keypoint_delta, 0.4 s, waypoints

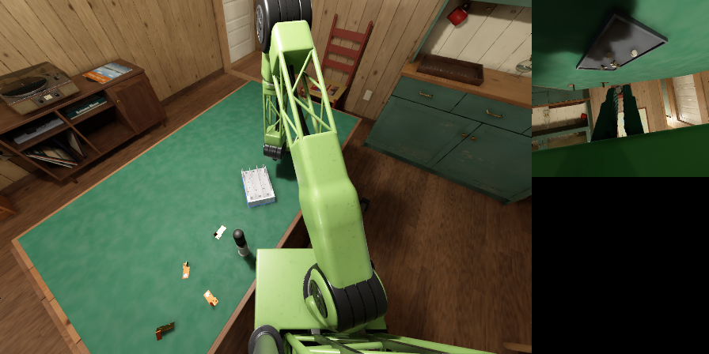R 119 748 797, 32 53 79, -94 7 33, 10. Base. Head 0 54. Camera 815, 0 81 59, 100 0 0

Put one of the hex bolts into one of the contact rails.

R506502560574468452602474458 B500500500
